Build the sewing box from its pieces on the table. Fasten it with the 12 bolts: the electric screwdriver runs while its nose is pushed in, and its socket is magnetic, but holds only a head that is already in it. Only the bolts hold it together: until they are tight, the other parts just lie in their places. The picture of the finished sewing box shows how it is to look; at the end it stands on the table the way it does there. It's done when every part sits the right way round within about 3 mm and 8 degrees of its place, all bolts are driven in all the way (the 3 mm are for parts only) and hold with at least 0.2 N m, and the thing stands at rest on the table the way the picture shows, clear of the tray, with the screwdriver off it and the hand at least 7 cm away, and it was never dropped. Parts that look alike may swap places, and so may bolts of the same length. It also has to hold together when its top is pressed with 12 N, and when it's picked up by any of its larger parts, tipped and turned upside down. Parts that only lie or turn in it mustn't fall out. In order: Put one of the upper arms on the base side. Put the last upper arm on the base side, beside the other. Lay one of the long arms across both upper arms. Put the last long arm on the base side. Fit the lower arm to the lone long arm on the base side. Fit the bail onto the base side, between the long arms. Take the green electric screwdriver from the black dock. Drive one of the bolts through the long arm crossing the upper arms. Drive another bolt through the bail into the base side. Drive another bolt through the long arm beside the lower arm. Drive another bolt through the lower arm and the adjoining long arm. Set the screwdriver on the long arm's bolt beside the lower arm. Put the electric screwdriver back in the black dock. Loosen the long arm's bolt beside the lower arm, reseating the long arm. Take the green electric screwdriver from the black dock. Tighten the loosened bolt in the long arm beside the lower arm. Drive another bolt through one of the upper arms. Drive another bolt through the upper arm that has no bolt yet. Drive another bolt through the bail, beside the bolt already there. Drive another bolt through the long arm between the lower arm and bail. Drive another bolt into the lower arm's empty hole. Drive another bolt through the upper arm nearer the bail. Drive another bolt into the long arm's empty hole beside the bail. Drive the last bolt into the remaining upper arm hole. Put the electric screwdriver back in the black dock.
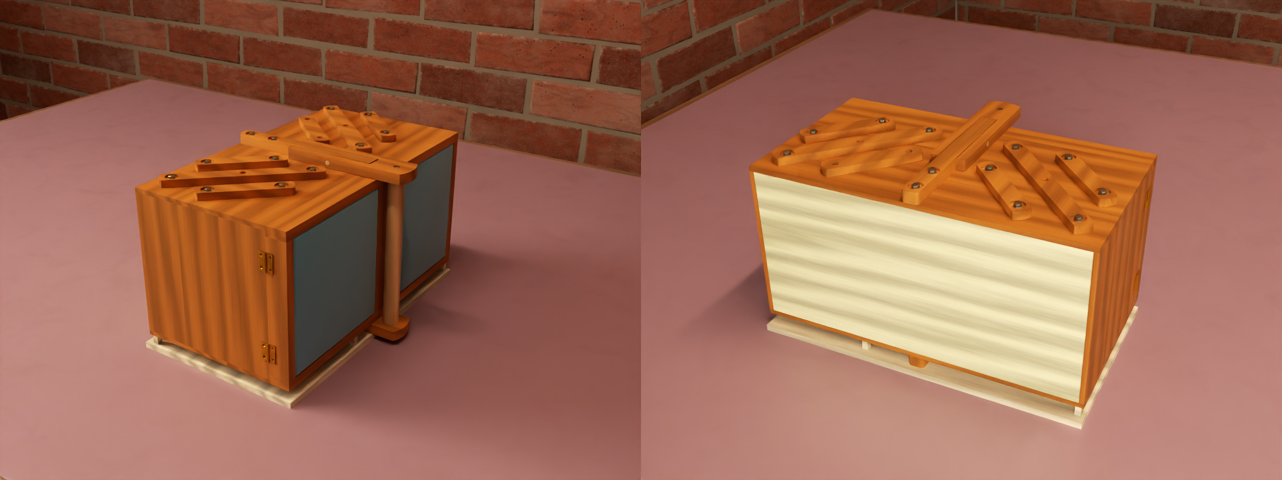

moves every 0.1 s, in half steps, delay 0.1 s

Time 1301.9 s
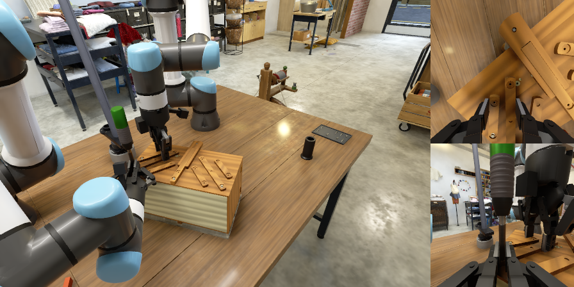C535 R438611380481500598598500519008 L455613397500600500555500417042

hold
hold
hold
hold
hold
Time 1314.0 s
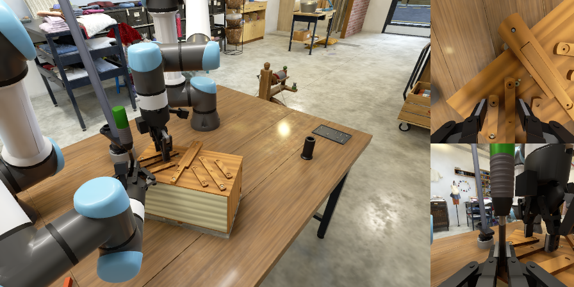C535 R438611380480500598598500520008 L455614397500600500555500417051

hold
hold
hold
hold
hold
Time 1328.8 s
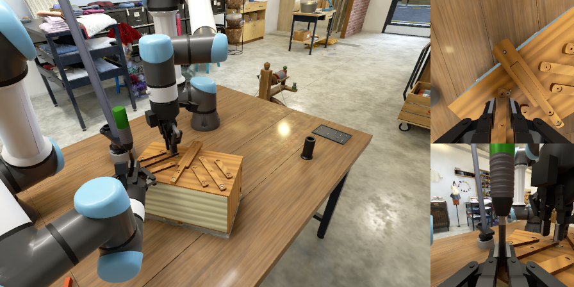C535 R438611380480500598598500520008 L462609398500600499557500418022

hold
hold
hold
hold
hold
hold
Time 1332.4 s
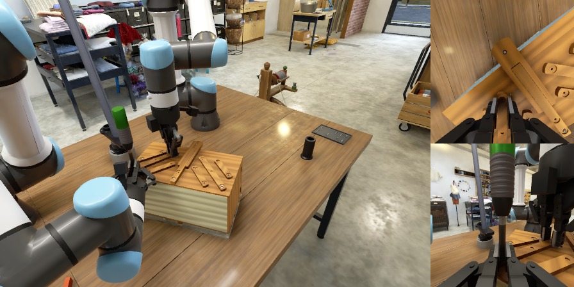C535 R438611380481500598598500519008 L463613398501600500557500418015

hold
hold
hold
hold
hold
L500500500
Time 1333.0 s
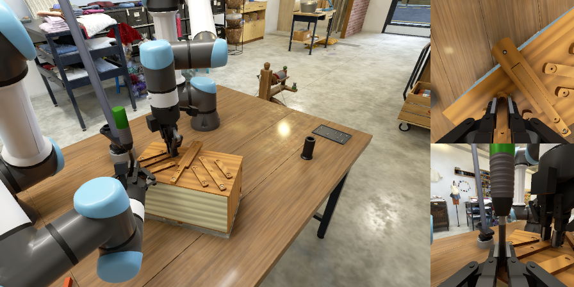C535 R438611380480500598598500520008 L463613398501600500557500418015

L500500500501502501500
hold
L501500499
hold
hold
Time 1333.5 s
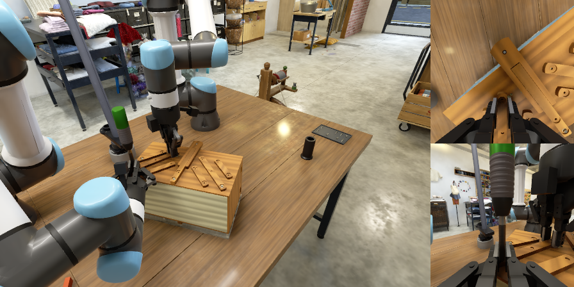C535 R438611380480500598598500520008 L463613398500600500557500418015

hold
hold
hold
hold
hold
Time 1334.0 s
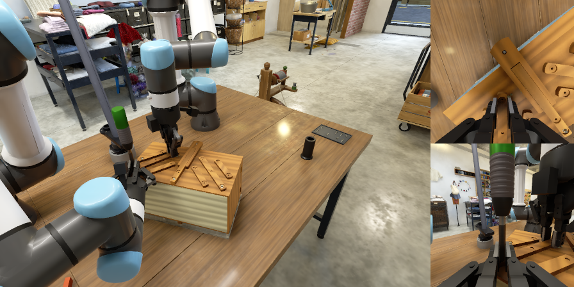C535 R438611380480500598598500520008 L463613398500600501557501418015

hold
hold
hold
hold
L500500497499502499500
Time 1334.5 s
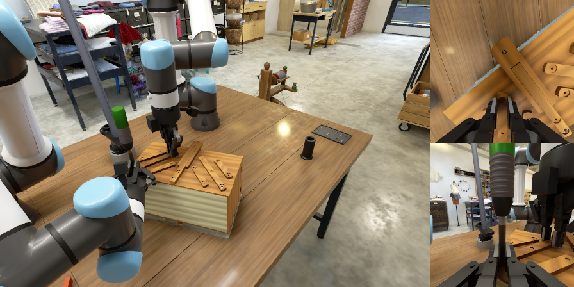C535 R438611380480500598598500520008 L463613398500600501557501418015

hold
hold
L500500497499502501500
hold
hold
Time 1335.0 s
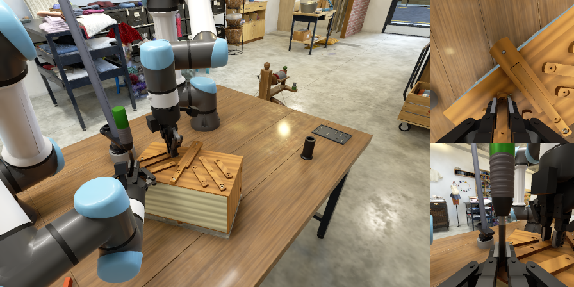C535 R438611380480500598598500520008 L463613398500600501556500417015

hold
hold
hold
hold
hold
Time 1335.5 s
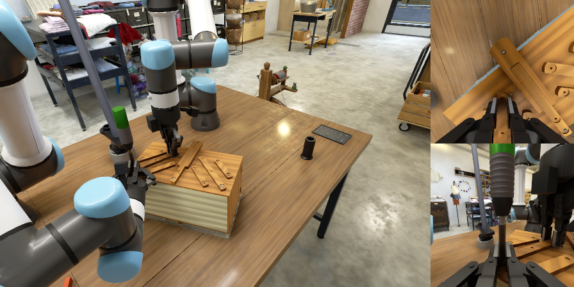C535 R438611380480500598598500520008 L463613398500600500556500417015

hold
hold
hold
hold
L502500496499502499500
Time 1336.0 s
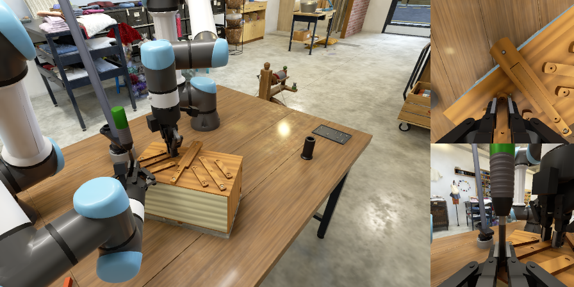C535 R438611380481500598598499519008 L463613398500600500556500417015

hold
L502502496500502500500
hold
hold
hold
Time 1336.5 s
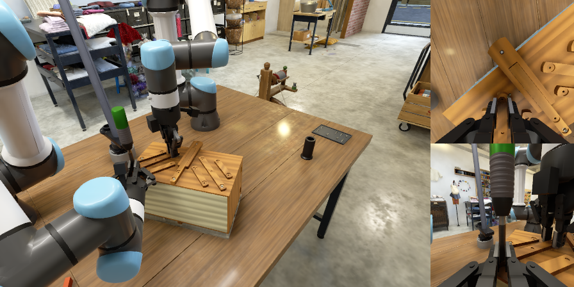C535 R438611380480500598598500520008 L463613398500600501555501417015

hold
hold
hold
hold
hold
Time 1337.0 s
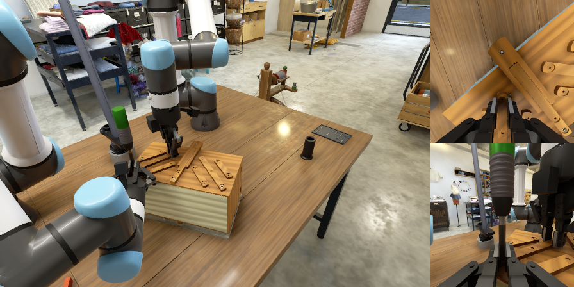C535 R438611380480500598598500520008 L463613398500600501555501417015

hold
hold
hold
hold
hold
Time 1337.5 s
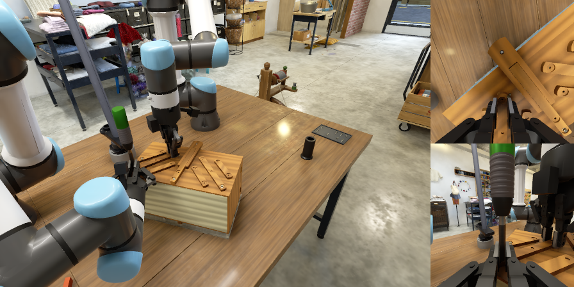C535 R438611380480500598598499520008 L463613398500600501555501417015

hold
hold
hold
hold
hold
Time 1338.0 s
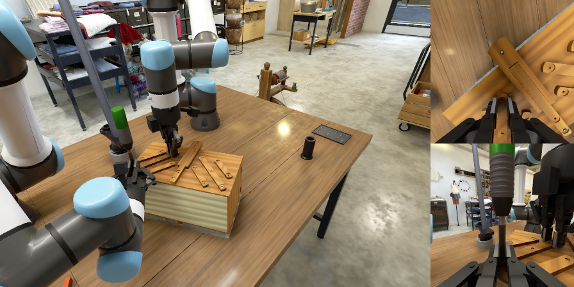C535 R438611380480500598598499520008 L463613398500600501555501417015

hold
hold
hold
hold
hold
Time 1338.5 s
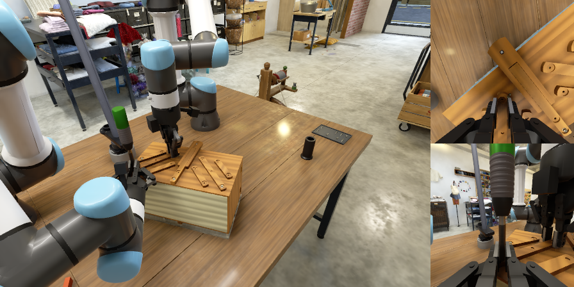C535 R438611380480500598598500520008 L463613398500600501555501417015

hold
hold
hold
hold
hold
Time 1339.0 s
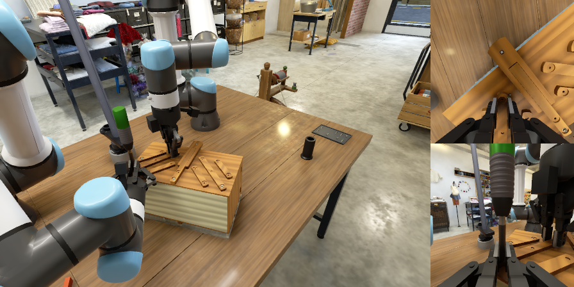C535 R438611380480500598598499520008 L463613398500600501555501417015

hold
hold
hold
hold
hold
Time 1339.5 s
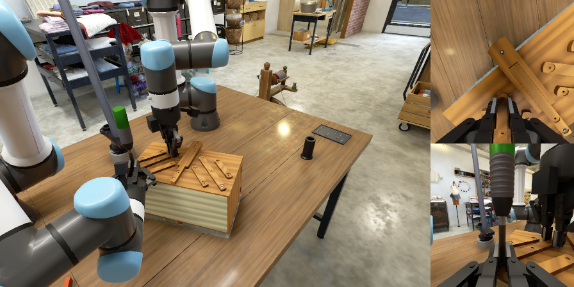C535 R438611380480500598598501520008 L463613398500600501555501417015

hold
hold
hold
hold
hold
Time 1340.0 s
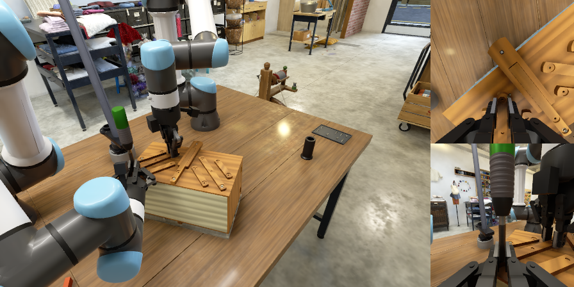C535 R438611380480500598598502520008 L463613398500600501555501417015

hold
hold
hold
hold
hold
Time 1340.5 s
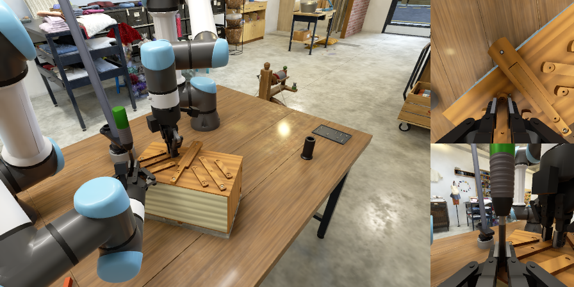C535 R438611380480500598598501520008 L463613398500600501555501417015

L501500499
hold
hold
hold
hold
